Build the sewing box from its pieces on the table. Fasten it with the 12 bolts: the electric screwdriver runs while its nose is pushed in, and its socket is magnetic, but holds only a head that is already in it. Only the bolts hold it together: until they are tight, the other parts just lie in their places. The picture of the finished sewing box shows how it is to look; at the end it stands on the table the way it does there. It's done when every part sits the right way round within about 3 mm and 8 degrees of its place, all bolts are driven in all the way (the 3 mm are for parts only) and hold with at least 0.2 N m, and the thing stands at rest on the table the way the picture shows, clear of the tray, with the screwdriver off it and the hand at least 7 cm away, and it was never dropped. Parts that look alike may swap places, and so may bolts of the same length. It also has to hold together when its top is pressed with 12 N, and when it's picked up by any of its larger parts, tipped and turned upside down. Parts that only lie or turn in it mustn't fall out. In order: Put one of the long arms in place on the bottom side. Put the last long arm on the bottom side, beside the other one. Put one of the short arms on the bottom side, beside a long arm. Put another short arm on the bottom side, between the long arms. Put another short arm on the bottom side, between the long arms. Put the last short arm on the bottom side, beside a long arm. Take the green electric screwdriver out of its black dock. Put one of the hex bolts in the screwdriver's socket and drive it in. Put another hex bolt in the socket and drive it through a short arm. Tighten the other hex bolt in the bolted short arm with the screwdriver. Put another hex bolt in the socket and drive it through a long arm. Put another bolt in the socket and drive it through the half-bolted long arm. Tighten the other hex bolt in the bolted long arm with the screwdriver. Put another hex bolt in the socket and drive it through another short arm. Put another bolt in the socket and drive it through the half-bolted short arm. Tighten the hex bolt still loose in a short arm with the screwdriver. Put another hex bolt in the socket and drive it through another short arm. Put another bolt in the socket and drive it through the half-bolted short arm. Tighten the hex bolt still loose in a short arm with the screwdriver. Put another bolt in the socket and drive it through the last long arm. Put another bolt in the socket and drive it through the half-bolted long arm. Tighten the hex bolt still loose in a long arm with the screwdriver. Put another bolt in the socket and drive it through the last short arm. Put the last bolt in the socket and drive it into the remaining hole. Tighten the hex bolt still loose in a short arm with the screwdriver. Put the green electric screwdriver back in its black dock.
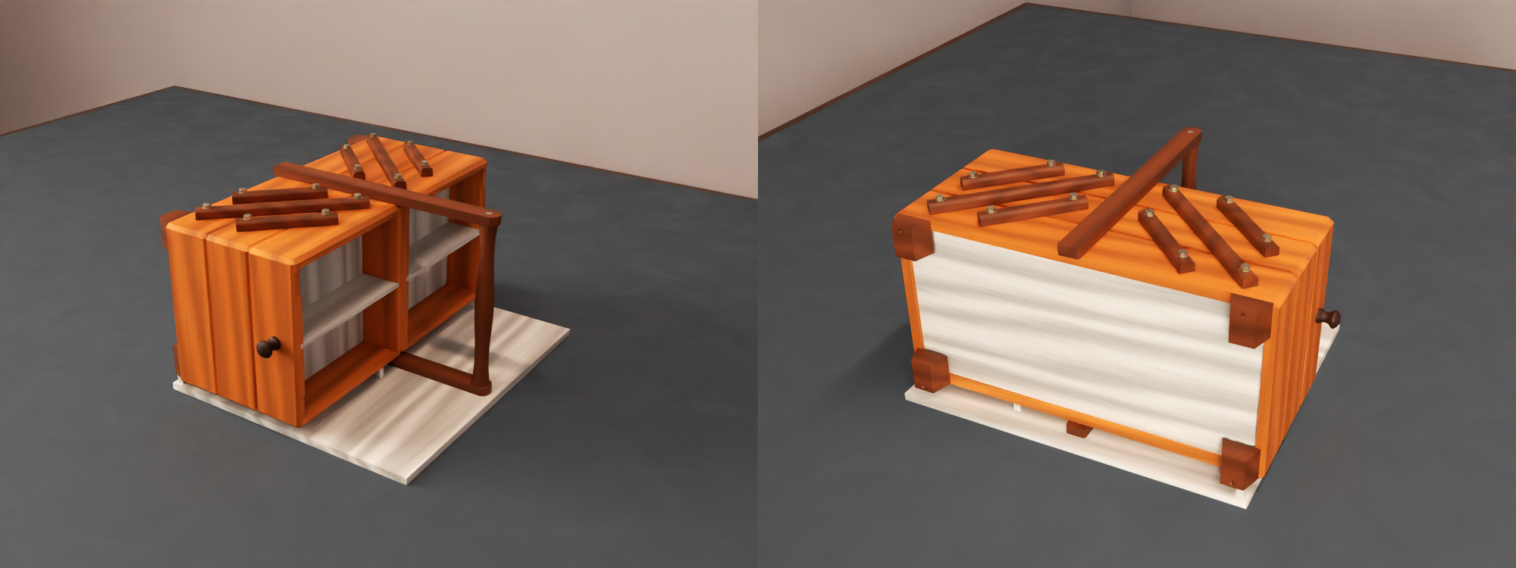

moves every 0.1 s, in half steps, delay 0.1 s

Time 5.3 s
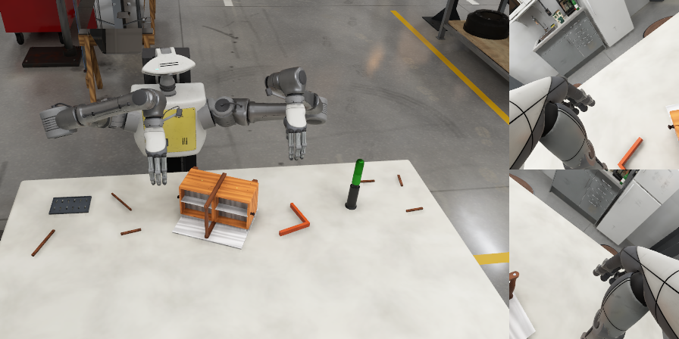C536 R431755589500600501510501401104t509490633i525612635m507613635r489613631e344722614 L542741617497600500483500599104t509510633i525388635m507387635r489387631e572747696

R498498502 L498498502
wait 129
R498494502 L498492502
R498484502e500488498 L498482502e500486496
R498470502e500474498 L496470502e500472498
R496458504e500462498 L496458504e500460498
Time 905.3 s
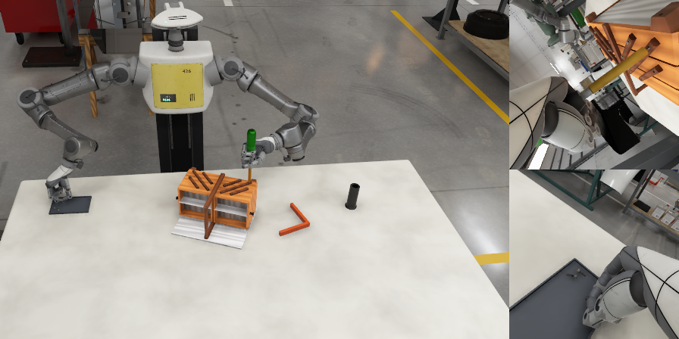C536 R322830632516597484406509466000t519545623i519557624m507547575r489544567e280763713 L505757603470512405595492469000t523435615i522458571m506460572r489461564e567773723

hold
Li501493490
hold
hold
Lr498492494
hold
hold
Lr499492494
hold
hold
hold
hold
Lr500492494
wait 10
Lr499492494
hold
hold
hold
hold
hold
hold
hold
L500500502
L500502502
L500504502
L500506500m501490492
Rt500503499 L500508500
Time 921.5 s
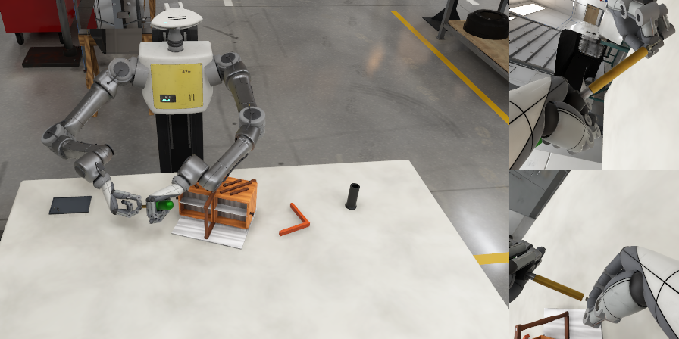C536 R415793587596527510487571431000t519546623i519557624m507547575r489544567e316779672 L433786554493576436588535531000t523435615i522458571m506460572r490461564e509745663

Rt499502499
Rt499502499
Rt499502499 Lr499492494
Rt499502499 Lm499490492
Rt499502499
Rt499502499
Rt499502499
Rt499502499
Rt499502499
Rt499502499
Rt499502499 Lr499492494
Rt499502499
Rt499502499
Rt499502499
Rt499502499 Lm500490492
Rt499502499
Rt499502499
R502498502498502502500t499502499
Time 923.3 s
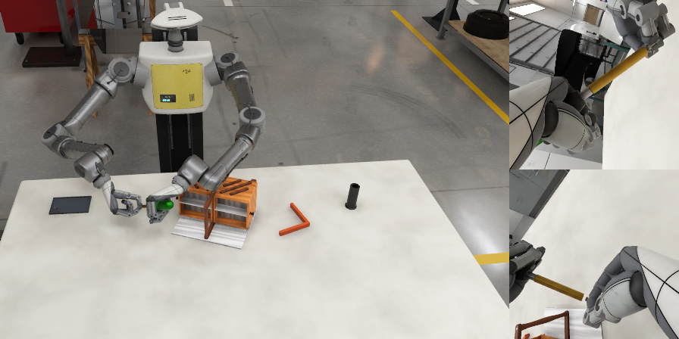C536 R415793587596527510487571431000t519546623i519557624m507547575r489544567e316779672 L433786554493576436588535531000t523435615i522458571m506460572r490461564e509745663

R504496502496506506500t499502499
Rt499502499
R504494502498502502500t499502499
R504496500t499502499 Lm501490491
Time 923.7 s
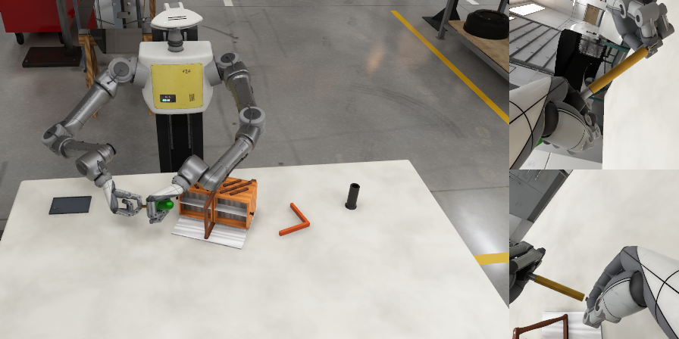C536 R415793587595530506483569430000t519546623i519557624m507547575r489544567e316779672 L433786554493576436588535531000t523435615i522458571m506460572r490461564e509745663

R504496500t499502499
R504496500t499502499
R504494502t499502499
R502494504496504506500t499502499
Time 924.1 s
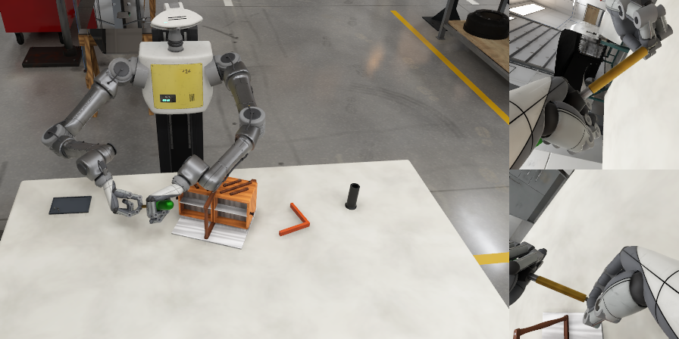C536 R416793586595530506483569430000t519546623i519557624m507547575r489544567e317779672 L433786554493576436588535531000t523435615i522458571m506460572r490461564e509745663

R502494504491508509500t499502499 Lm500490492
R502496502498502502500t499502499e500494496
R500498500509490489500t499502499
R500496500513486485500t499502499
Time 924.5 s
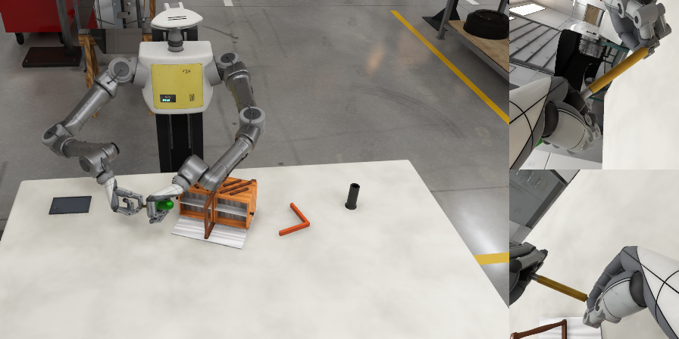C536 R416792586595532505481568429000t519545623i519557624m507547575r489544567e316778672 L433786554493576436588535531000t523435615i522458571m506460572r490461564e509745663

R502496502509490491500t499502499 Lm499490492
R504496504502498498500t499502499
R504496504496504504500t499502499
R504498504493506508500t499502499 Lr498493494
